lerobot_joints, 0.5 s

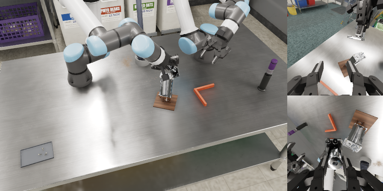R joints 18 7 94 90 49 27, 447 12 312, -34 58 -74, -33 -81 -48, 34. L joints -21 -33 136 117 35 -62, 439 210 318, 42 -71 -57, -79 -59 16, 54. Camera 1279 -347 1043, -67 19 -72, 27 96 -1
{"right_j1.pos": 17.8, "right_j2.pos": 7.3, "right_j3.pos": 93.8, "right_j4.pos": 89.7, "right_j5.pos": 49.0, "right_j6.pos": 26.9, "right_grip.pos": 39, "left_j1.pos": -20.7, "left_j2.pos": -33.0, "left_j3.pos": 136.3, "left_j4.pos": 117.1, "left_j5.pos": 35.4, "left_j6.pos": -62.0, "left_grip.pos": 63}

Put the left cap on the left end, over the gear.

{"right_j1.pos": 25.7, "right_j2.pos": 4.3, "right_j3.pos": 95.4, "right_j4.pos": 97.4, "right_j5.pos": 65.3, "right_j6.pos": 8.1, "right_grip.pos": 0, "left_j1.pos": -32.9, "left_j2.pos": -30.1, "left_j3.pos": 126.5, "left_j4.pos": 94.5, "left_j5.pos": 51.4, "left_j6.pos": -67.4, "left_grip.pos": 63}
